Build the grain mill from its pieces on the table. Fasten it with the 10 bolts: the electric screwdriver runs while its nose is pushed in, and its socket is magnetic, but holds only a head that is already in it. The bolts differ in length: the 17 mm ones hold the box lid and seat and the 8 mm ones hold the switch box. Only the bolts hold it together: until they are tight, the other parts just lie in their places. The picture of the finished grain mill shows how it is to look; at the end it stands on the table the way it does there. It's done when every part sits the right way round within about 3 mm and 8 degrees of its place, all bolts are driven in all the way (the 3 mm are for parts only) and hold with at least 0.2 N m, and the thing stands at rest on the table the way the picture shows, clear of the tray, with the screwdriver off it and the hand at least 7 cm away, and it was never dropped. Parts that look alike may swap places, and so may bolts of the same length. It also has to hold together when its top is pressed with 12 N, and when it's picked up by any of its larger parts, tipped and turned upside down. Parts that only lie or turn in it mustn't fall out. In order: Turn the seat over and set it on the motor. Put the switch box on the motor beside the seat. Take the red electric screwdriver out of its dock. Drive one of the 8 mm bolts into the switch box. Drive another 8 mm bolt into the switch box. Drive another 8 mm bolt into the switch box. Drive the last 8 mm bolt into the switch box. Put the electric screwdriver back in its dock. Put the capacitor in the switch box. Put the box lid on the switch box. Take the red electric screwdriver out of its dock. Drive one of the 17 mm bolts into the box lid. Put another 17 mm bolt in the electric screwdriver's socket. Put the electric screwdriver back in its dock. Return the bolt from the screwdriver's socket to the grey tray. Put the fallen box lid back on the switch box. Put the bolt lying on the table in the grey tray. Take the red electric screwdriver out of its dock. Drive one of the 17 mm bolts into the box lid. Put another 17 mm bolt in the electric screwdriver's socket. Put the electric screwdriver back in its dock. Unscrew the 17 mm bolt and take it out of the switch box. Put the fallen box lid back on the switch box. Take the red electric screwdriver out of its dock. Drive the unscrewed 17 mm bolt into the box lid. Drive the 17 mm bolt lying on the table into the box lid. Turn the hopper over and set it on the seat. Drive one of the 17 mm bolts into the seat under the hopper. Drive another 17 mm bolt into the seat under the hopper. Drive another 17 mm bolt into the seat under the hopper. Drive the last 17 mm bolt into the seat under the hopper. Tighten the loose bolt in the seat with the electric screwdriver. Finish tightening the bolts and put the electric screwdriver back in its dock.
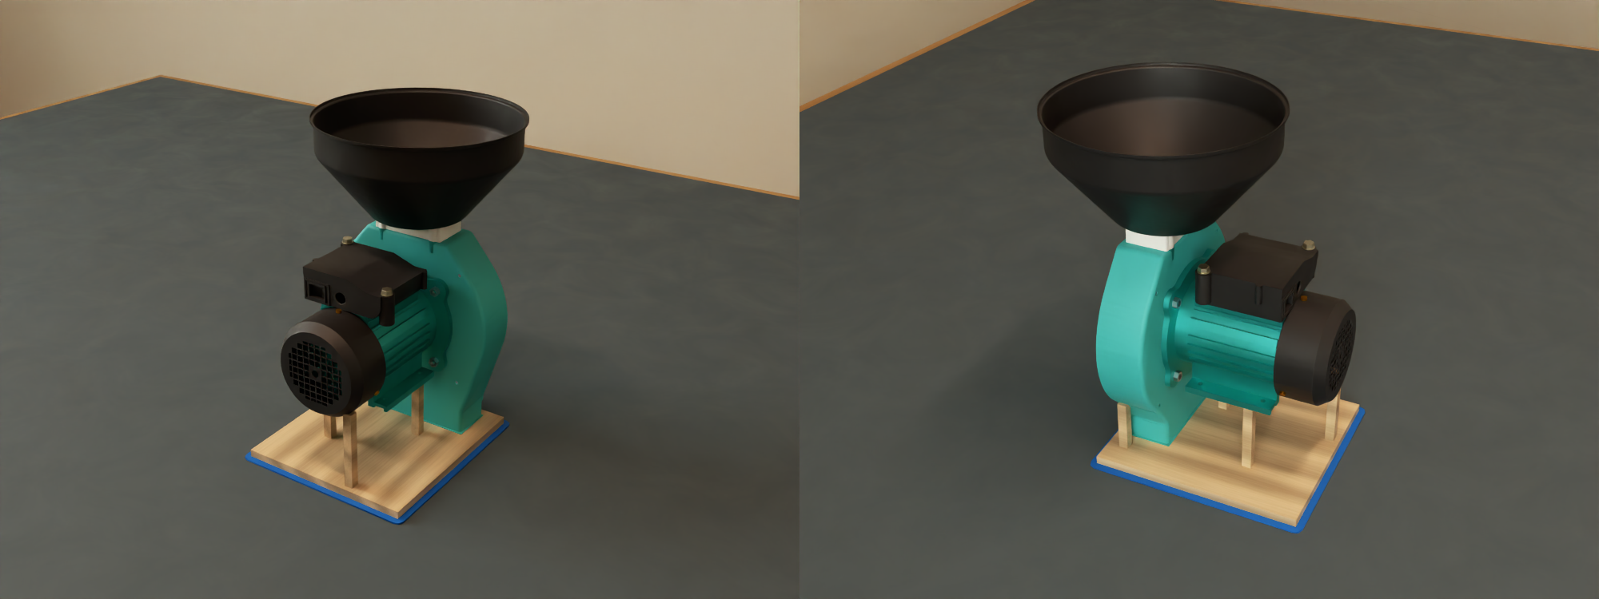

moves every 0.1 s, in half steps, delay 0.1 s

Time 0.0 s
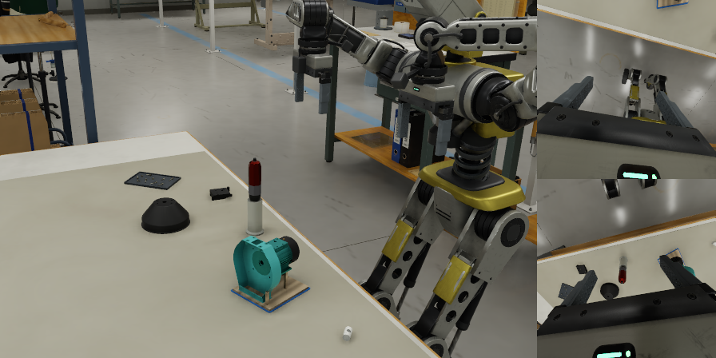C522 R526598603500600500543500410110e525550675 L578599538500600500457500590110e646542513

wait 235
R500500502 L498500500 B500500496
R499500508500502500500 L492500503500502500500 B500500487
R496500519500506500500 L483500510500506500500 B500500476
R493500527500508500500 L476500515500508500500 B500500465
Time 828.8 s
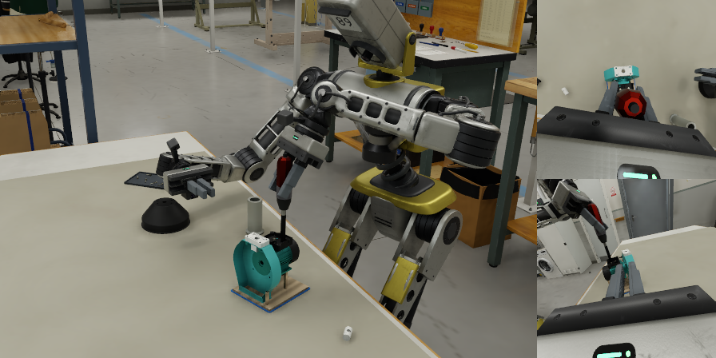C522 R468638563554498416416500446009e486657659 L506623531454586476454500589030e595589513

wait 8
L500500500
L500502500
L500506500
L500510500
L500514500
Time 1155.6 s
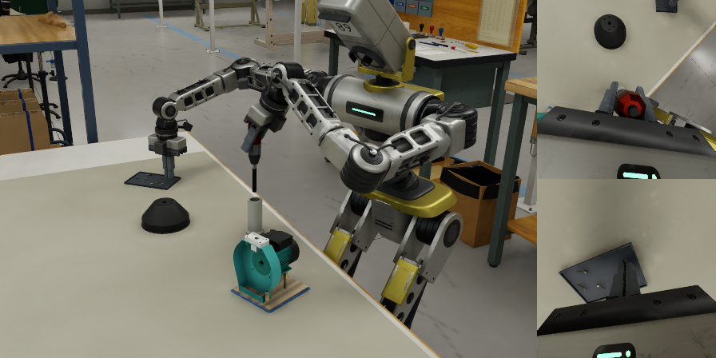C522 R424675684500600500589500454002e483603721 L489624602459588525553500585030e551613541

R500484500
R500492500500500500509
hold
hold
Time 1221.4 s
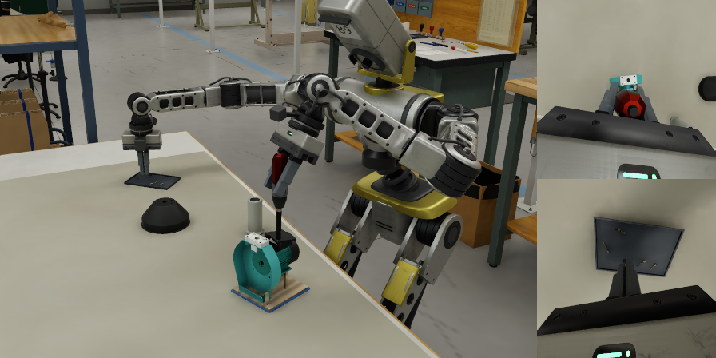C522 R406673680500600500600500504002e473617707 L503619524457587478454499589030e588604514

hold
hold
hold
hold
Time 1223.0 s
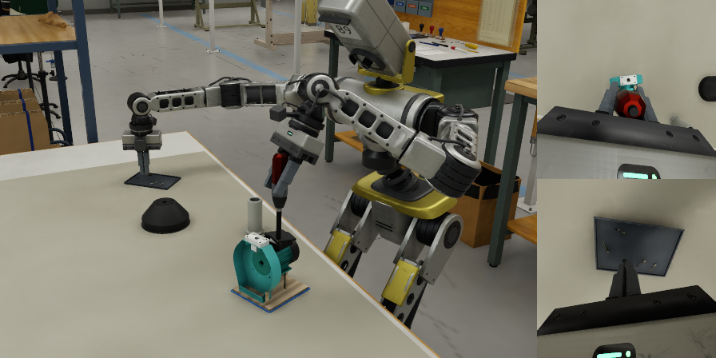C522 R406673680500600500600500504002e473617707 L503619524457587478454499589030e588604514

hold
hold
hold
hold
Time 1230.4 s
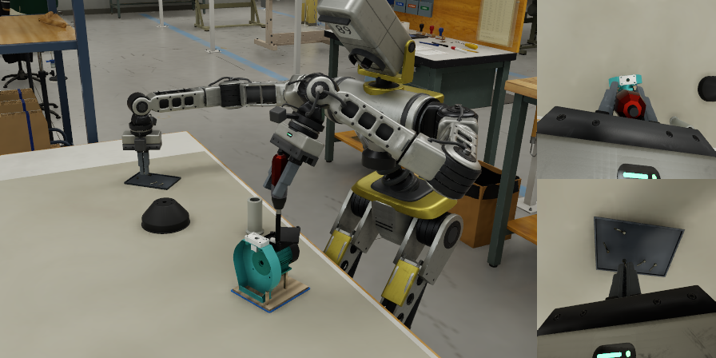C522 R406673680500600500600500504002e473617707 L503620525456587478454499589030e588604514

hold
hold
hold
hold
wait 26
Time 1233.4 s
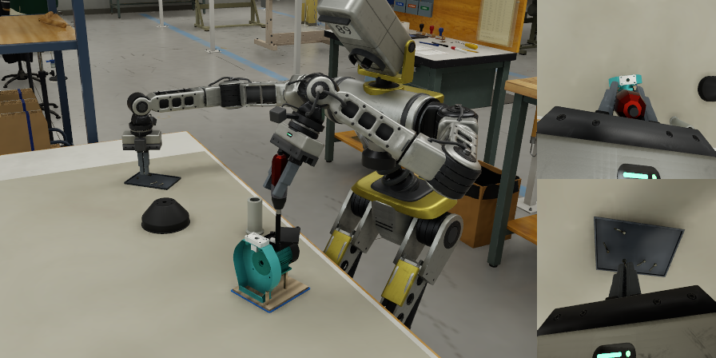C522 R406673680500600500600500504002e473617707 L503620525456587478454499589030e588604514

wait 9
R502498498500502500500
R507494487498506498500 L502500496
R513490474495514495500 L502494496
R523482453489526491500 L496484500
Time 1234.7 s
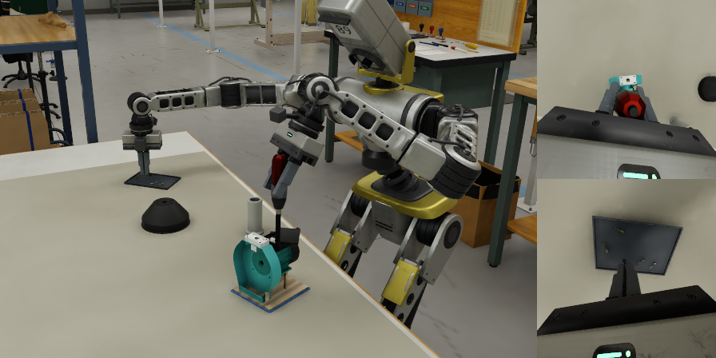C522 R407672678501600499600499500002e472617707 L503620524456587478454499589030e588604514

R535474435484536486500 L487470510
R545470422484542482500 L469456526
R548470414481548478500 L450452540
R548470412483550476500 L437452550
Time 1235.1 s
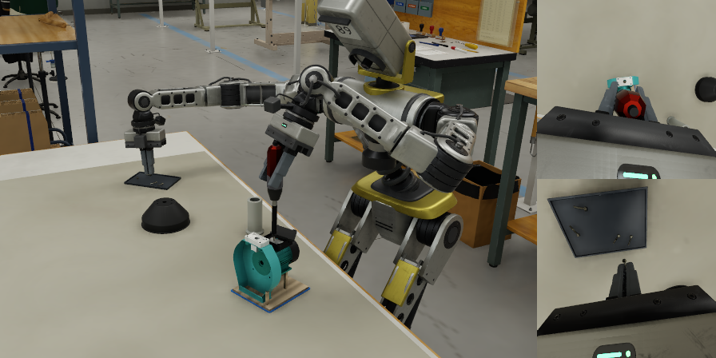C522 R415666663510599486595487473002e472617706 L498613528457588477454500589030e578598518

R550468412483550474500 L432452554e429454547
R550470410484548470500 L428450557
R548472410486548467500 L430452555
R548474410488548465500e492506485 L435462550
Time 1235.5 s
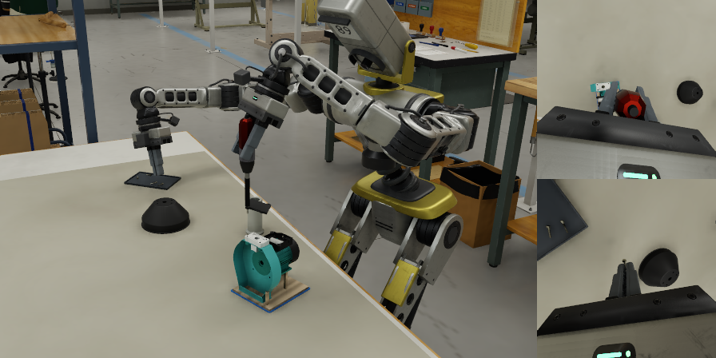C522 R426659643521593469574464443002e471620703 L483602540458588477453500589030e562588531

R550474410488546465500 L449474542
R548474410490546463500 L465492530
R548476410491544459500 L480504516
R550476412493542459500 L491512507
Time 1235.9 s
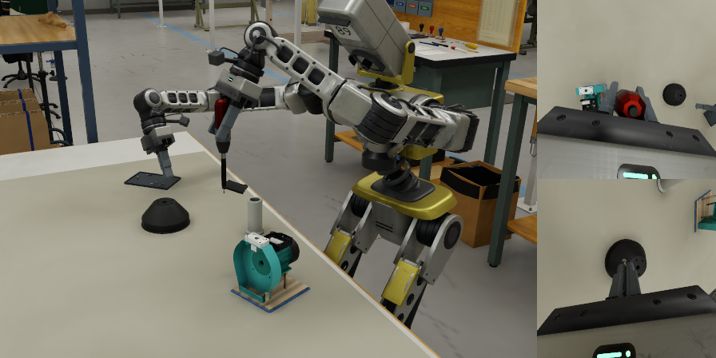C522 R436654623532582452536443426002e469622699 L473599548457587477453501588030e555585539

R550476412495540456500 L498510502
R548476412497538454500 L500504500
R548476412497536454500
R548474412496534452500
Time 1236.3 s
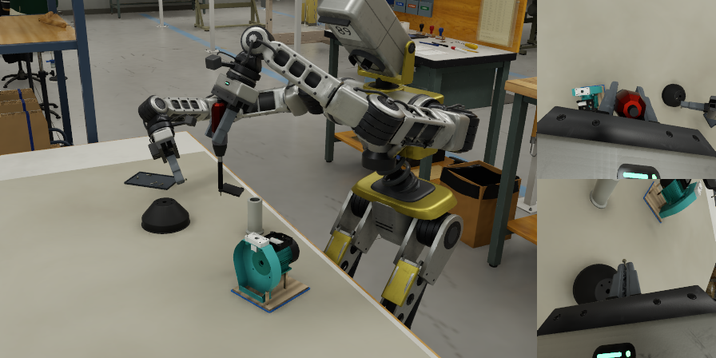C522 R446649605540570440498436423002e468626694 L472601549457587477453500588030e555586539

R546476412498532450500
R546476412500530450500
R548476414500528448500
R546480414502526445500
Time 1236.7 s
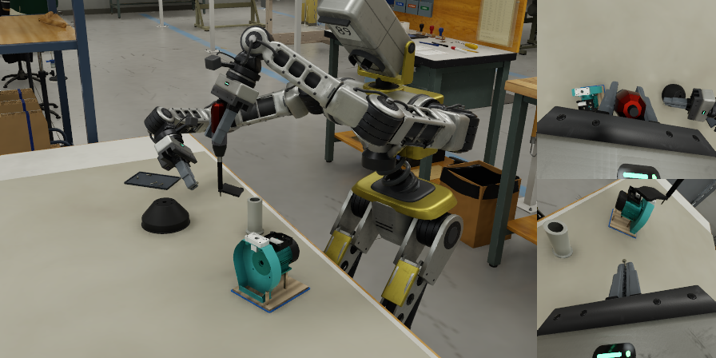C522 R458643583547550428452446431002e467632683 L472601549457587477453500589030e555586539

R546482414502522445500e503522453
R548482414502520445500
R546484416504516445500
R539490425504514449500
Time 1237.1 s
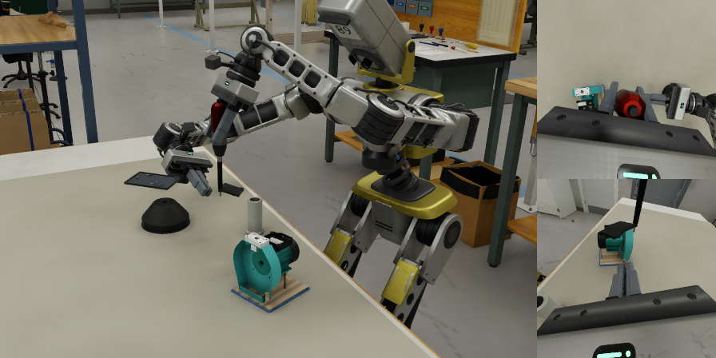C522 R469639564552530420424475440002e468638671 L472601549457587477454500589030e555586539

R531490438501512460500
R523494457501506472500
R515498476502502482500
R507500489501502492500
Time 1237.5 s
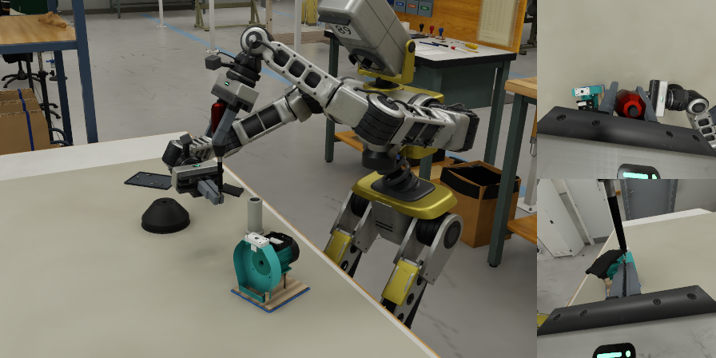C522 R475637552554517417416497445002e469641664 L472601549457587477453500589030e555586539

hold
hold
hold
hold
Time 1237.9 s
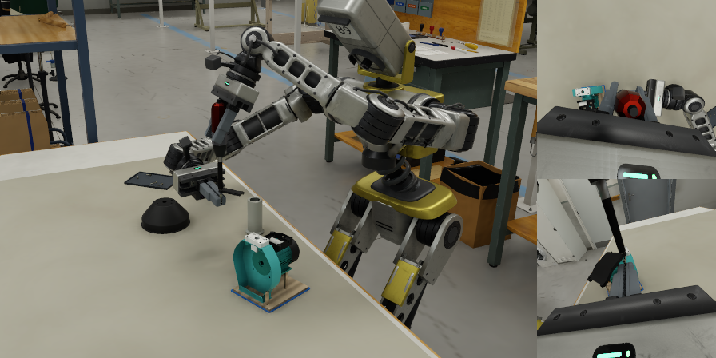C522 R475637550553516417416501446002e470642663 L472601549457587477453501589030e555586539

hold
hold
hold
hold
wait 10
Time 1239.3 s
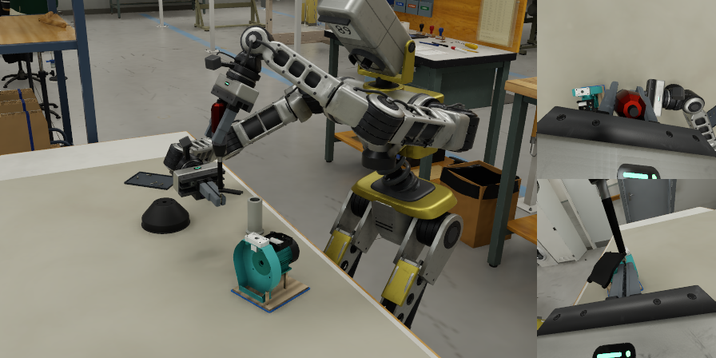C522 R475637551553516417416500446002e470642663 L472601549457587477454501589030e555586539

hold
hold
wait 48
L500504502
L500512502
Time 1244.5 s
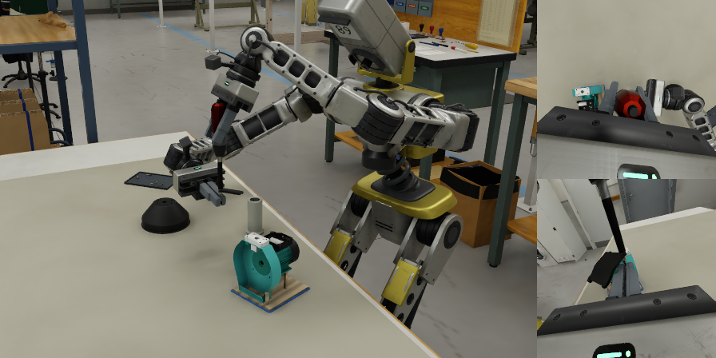C522 R475637551553516417416500446002e470642663 L472601549457587477454501589030e555586539

L500516502
R500498500 L500516502
L500518502
R500492500496500498500 L500520500
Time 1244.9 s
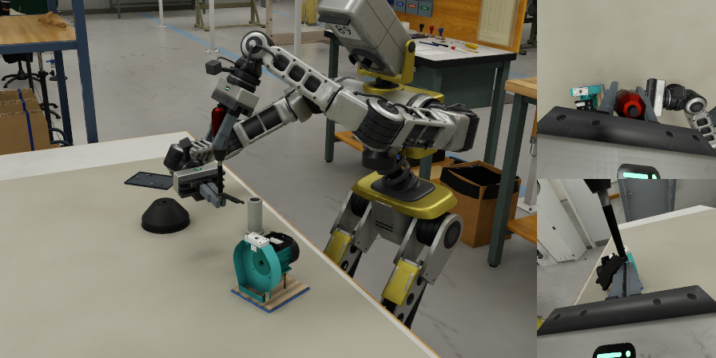C522 R475638551553517417416501446003e470642663 L472604549457587477453500589030e555588538

R502492500487500493509 L500518500
R502490498480500488500
R502488498476500487500 L498516500
R506490497478500488500 L496518500
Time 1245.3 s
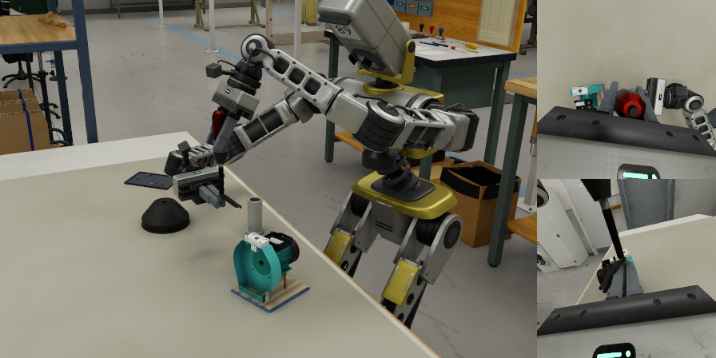C522 R475638550553504416416501446003e473647663 L472605550457588477453501588030e555589538

R506490497485500492500 L496520500
L496518500
hold
L496514500
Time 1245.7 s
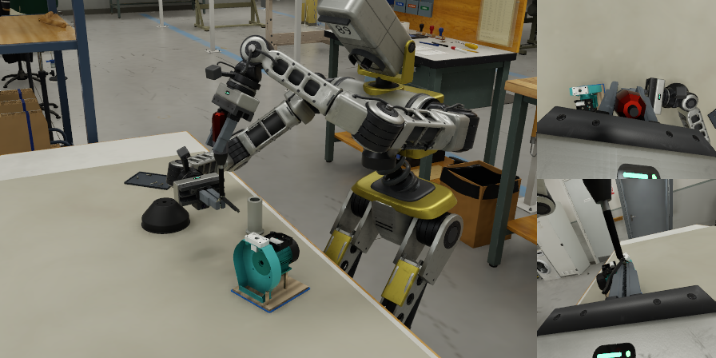C522 R475639550553499415415501447003e475650662 L472606550458588477453501588030e555589537

L496508498
L496502498
L496502500
L496504500
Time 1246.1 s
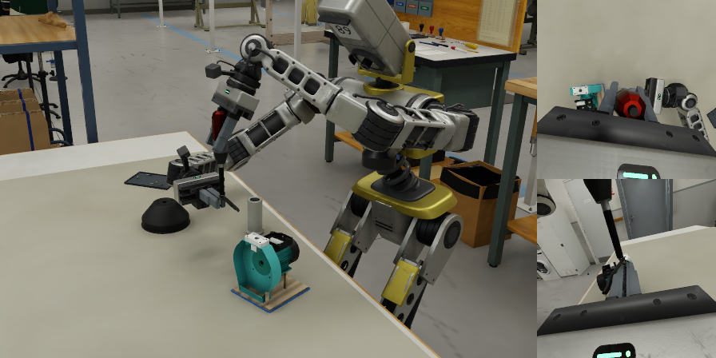C522 R475638550553498415415500447002e475650662 L472605549458588477453501588030e555589538

hold
hold
hold
hold
hold
hold
hold
hold
R504494502
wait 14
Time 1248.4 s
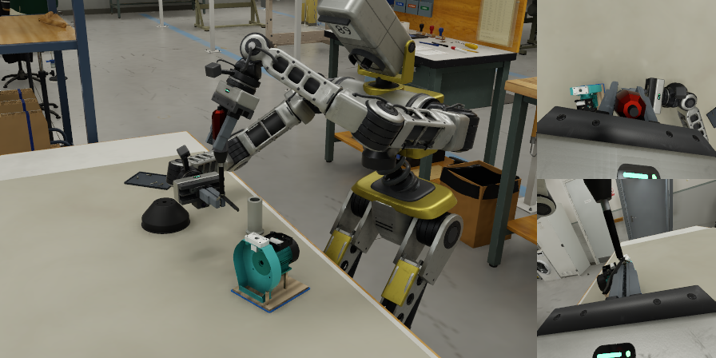C522 R475638550553498415415500447002e475650662 L472605550458588477453501589030e555589538

hold
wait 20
L496506500
L496500500
L496494500
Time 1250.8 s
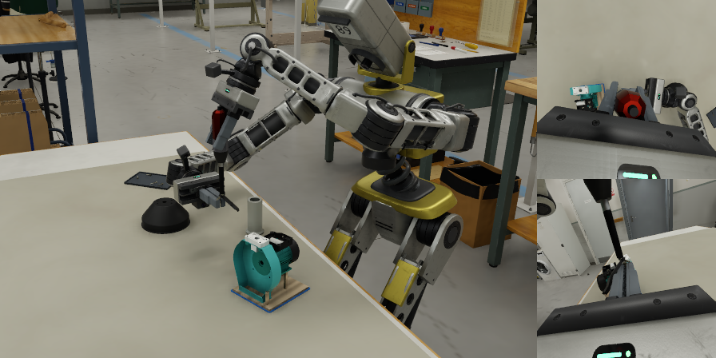C522 R475638550553498415415500447002e475650662 L472604550458588477453501589030e555588538

L496490500
L496490500
L496490500
R504502500500498500500 L498492498
